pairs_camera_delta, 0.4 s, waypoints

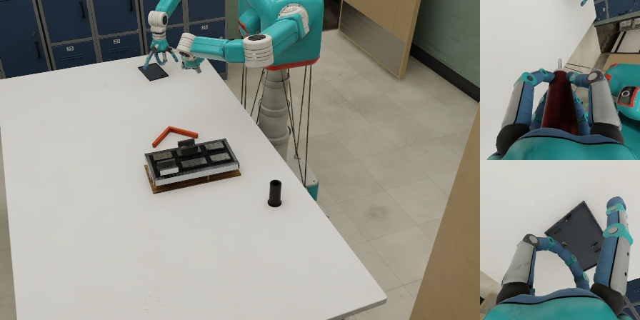R -366 -442 2495, -1 86 52, -59 -42 69, 0, tips 0 -5 111, 83 0 118, 0 4 110, -83 0 118. L -177 -374 2092, 2 12 99, -48 -87 12, 26, tips 0 21 122, 20 0 122, 0 -19 122, -19 0 122. Base. Camera 1233, 1 -79 -61

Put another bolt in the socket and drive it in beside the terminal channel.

R: position x=+28 y=-1 z=-52 rotation rx=-9.3 ry=-7.5 rz=-3.7 grip=+1 thumb thumb_x=+0 thumb_y=+2 thumb_z=-2 index index_x=+0 index_y=+0 index_z=+0 middle middle_x=+0 middle_y=-2 middle_z=-2 ring ring_x=+0 ring_y=+0 ring_z=+1 | L: position x=-34 y=+1 z=+9 rotation rx=-1.1 ry=+6.8 rz=-7.5 grip=-15 thumb thumb_x=+0 thumb_y=-25 thumb_z=-15 index index_x=-38 index_y=-8 index_z=-30 middle middle_x=-1 middle_y=+40 middle_z=-33 ring ring_x=+38 ring_y=-8 ring_z=-30 | base forward=+1 left=+0 turn_left=+0.0
